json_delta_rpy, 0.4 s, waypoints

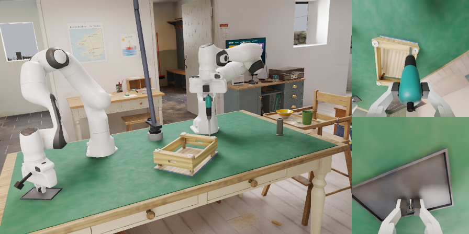R 395 -695 16, 1 0 -100, -81 -58 -1, 11. L 393 186 310, 1 0 -100, 68 73 0, 35. Camera 1746 -580 650, -89 37 -27, 40 91 -6

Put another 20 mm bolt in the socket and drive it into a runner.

{"right": {"position": {"x": -0.1, "y": -0.1, "z": -0.6}}, "left": {"position": {"x": 0.5, "y": 0.1, "z": -7.1}, "grip": 0.31}}
